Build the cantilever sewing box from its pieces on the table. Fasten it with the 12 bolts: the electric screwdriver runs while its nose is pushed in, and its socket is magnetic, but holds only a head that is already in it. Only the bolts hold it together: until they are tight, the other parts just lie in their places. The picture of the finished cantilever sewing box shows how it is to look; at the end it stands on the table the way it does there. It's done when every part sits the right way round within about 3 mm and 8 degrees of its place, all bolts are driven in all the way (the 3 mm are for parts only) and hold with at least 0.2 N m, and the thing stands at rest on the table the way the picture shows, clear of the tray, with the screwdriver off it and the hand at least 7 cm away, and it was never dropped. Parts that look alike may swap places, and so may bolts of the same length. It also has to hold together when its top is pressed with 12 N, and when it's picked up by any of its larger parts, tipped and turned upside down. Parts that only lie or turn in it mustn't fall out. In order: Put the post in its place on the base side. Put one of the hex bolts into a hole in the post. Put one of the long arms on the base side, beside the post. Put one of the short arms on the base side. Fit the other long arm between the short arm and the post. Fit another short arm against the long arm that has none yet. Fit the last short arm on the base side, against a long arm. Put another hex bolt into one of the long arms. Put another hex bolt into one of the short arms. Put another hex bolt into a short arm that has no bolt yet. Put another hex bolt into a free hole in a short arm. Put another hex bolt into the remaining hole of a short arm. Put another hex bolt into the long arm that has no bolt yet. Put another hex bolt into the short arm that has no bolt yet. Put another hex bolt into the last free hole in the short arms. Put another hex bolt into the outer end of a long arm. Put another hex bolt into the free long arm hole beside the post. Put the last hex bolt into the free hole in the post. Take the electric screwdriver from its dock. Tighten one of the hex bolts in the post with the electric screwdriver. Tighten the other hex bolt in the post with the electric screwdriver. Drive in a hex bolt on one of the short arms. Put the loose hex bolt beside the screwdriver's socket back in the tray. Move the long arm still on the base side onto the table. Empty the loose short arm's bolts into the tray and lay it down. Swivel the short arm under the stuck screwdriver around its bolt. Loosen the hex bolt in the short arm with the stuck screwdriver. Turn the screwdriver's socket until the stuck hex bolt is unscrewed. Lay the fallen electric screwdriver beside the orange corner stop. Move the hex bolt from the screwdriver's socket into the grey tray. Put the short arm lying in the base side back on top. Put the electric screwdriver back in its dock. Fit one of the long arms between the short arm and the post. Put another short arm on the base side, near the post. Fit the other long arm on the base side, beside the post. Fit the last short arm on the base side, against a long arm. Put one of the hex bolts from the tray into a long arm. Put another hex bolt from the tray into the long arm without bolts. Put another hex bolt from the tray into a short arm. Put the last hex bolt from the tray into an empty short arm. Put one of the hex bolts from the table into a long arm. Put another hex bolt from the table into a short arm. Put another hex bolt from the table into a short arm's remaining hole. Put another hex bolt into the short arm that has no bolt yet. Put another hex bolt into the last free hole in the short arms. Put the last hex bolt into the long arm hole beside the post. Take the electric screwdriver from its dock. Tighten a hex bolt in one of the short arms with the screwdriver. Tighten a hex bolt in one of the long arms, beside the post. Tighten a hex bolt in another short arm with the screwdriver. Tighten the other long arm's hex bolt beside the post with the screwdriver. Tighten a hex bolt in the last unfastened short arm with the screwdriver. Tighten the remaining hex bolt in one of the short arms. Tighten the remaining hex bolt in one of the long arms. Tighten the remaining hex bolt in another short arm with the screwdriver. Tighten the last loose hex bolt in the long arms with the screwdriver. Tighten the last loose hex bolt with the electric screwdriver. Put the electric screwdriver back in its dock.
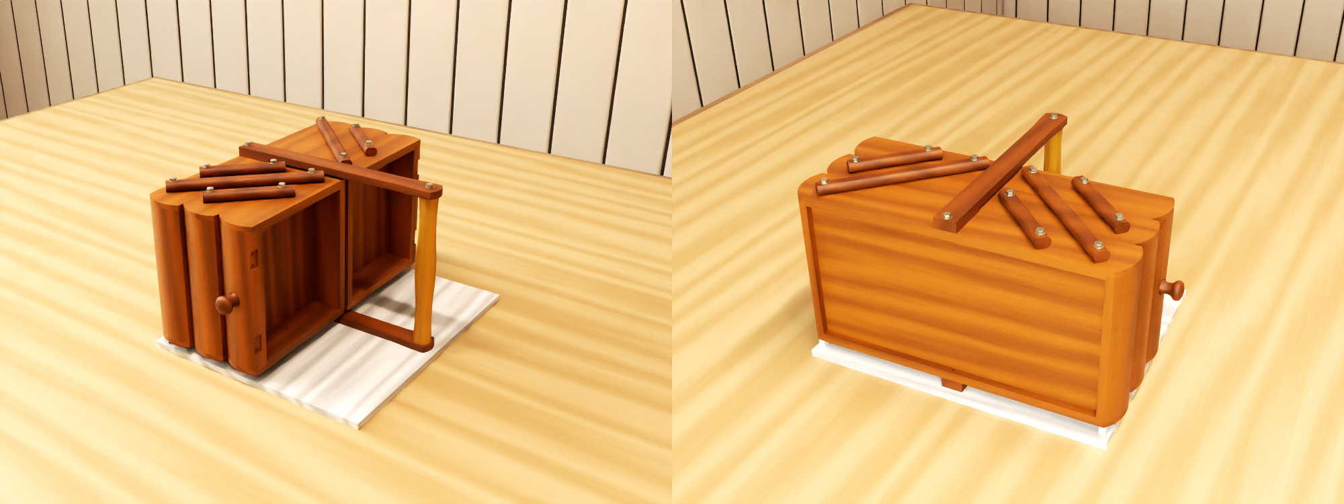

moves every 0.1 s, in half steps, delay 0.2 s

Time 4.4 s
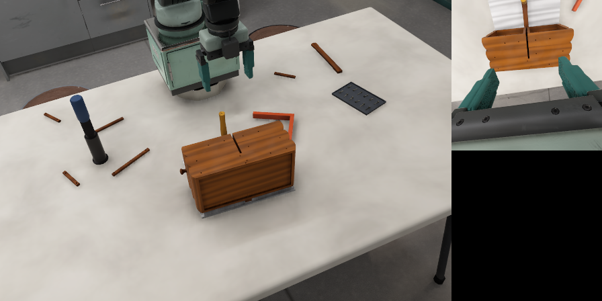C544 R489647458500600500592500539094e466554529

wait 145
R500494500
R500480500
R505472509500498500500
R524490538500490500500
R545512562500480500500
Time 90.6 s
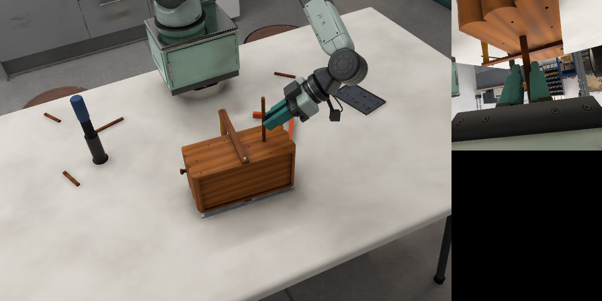C544 R511677455421562497504500400016e525607524

R500500500500500500487
hold
hold
hold
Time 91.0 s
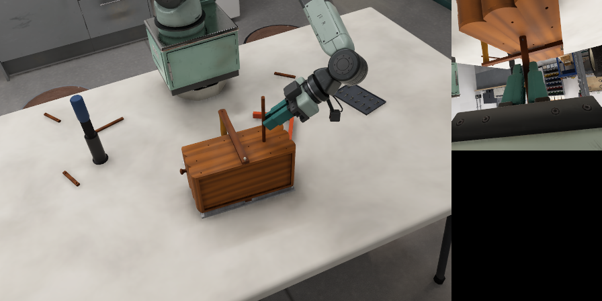C544 R511677455421561497504500400011e525607524

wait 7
R500498500
R500484500
R500468500500500497500
R499458501501508477500
R497458503500516456500
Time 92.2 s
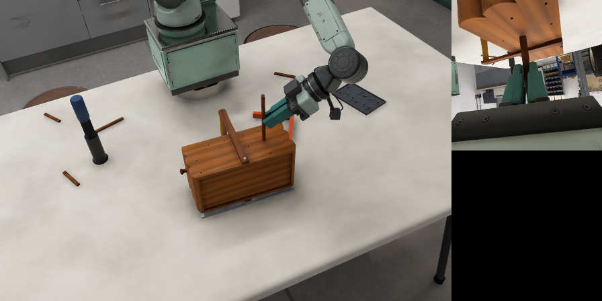C544 R511674455422562497504500400011e524605524

R500468503498518442500
R501482501495520436500
R503496500494522435500
R504506499491522435500
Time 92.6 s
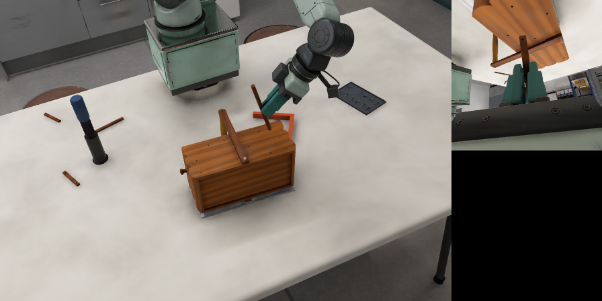C544 R510667455452587504491499400011e512585524

R506514497488520437500
R504518496487520436500
R504524496482520437500
R502528493479522437500
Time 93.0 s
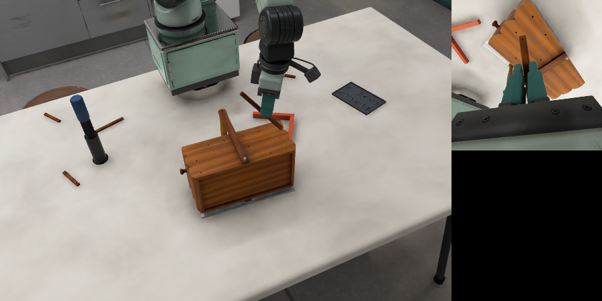C544 R512670455499600501475500403011e496570523

R502534493481518444500
R502536493482516451500
R500538494483514458500
R497536494486512467500
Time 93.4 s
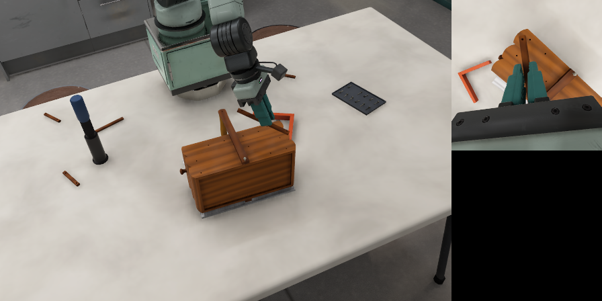C544 R512676453535593486463500407011e481565519

R499534496487508474500e422526452
R500532497491506484500
R499528499
R500516500
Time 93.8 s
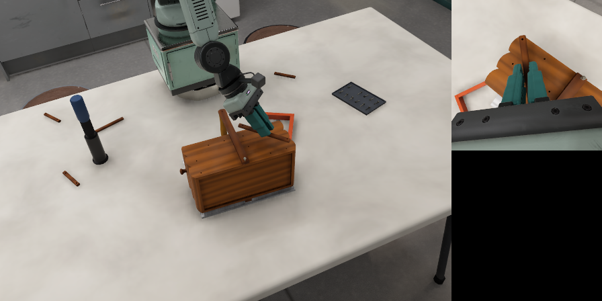C544 R511685452554580473454500411011e460569507

hold
hold
hold
hold
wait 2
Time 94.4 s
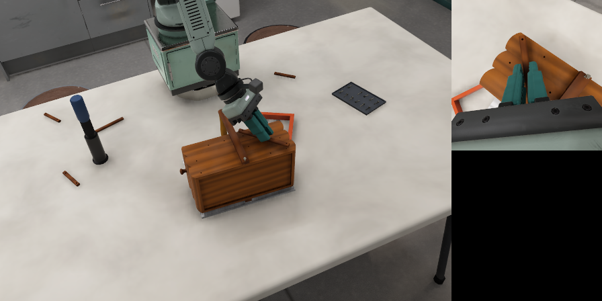C544 R511687452554579472454500411011e460570505

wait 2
R500504500
R501508499
R500510497500498497500
R499510499
R500510500500500500500
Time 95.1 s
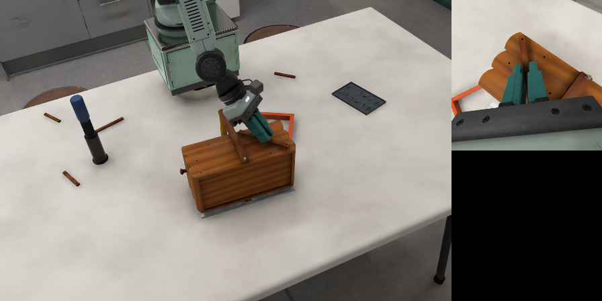C544 R512688452555579473455500411011e460571504

R501508501
R500506500
R500500500
hold
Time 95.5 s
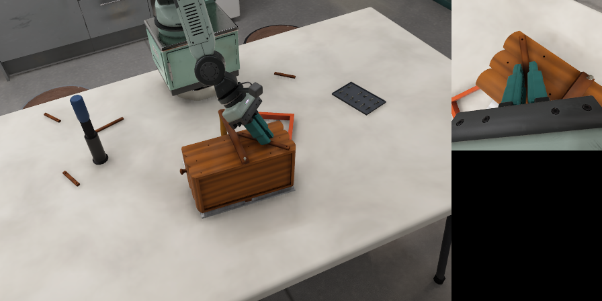C544 R512689452555579472455500411011e460572504

hold
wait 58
R500500500500500500514
R500500500500500500505
hold
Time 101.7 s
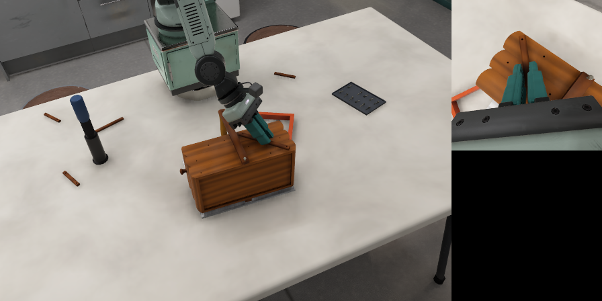C544 R512689452555579473455500411011e460572504

hold
hold
hold
R500494500
R499478501
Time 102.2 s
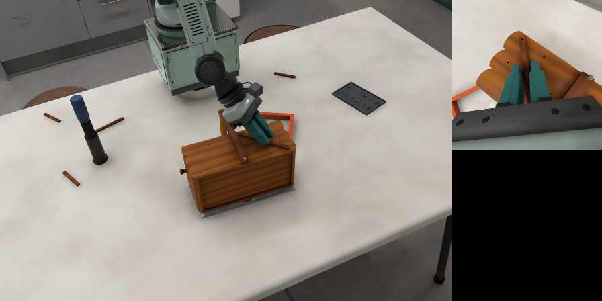C544 R512689452555579473455500411016e460572504

R486464502
R457456504503502506500
R429460506505504509500
R408472507507506510500
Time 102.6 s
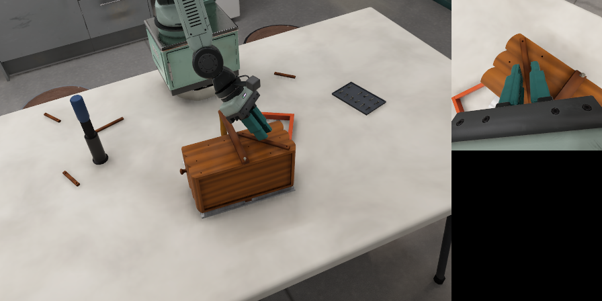C544 R507683452553580473454500411016e458567509

R396486509508506512530
R394492509507506513500
R394498509507506513500
R395502508508506512500
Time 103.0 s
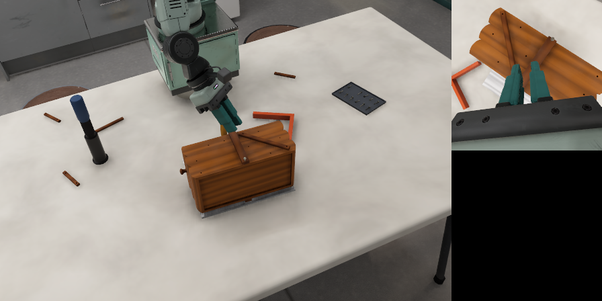C544 R486678454545585474450500413016e454561515

R394504509508506512500
R396504509508506512500
R395506511507506513500
R391508509509506513500
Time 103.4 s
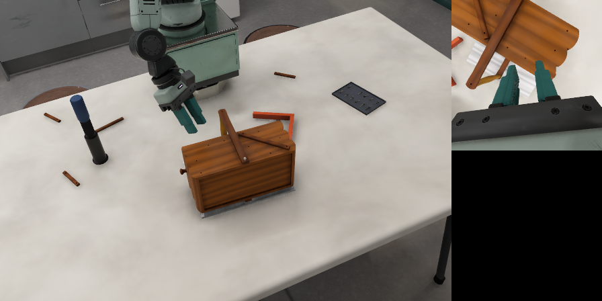C544 R462678456537590477446501416042e450560517

R392508508509506513500
R396508509508506512500
R392510511508506512500
R396510509508506512500
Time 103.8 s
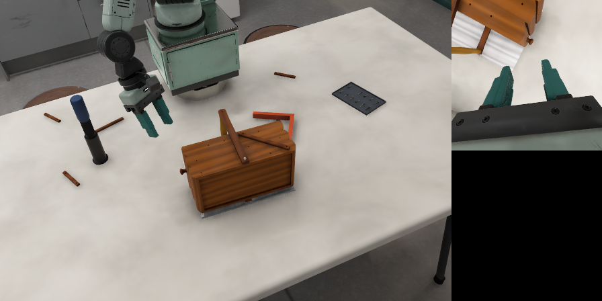C544 R439680457527595482442501418046e445561515

R395508511508506512500
R398506511508506512500
R398508511508506512500
R395508511508506512500
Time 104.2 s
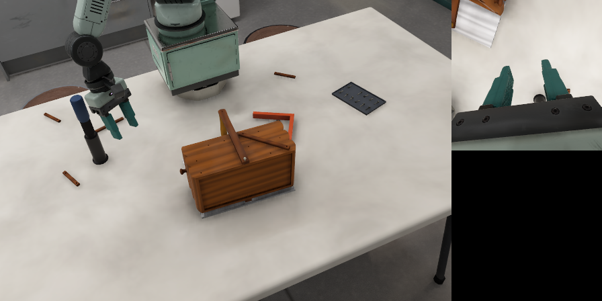C544 R416682459518597486439501421046e440565511

R396510509510506510500
R394512509511506512500
R399518509508506512500
R402532509507506510500
